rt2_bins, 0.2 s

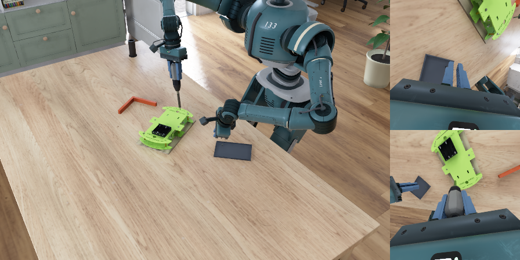R 442 -117 244, 2 18 -98, 25 -95 -17, 31. L 398 117 85, -9 -51 -86, -51 -72 48, 9. Base. Camera 1107 1067 1017, -43 -67 -61, -84 54 0

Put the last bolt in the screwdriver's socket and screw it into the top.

0 131 97 123 109 130 100 254 122 127 125 144 157 175 233 128 128 128
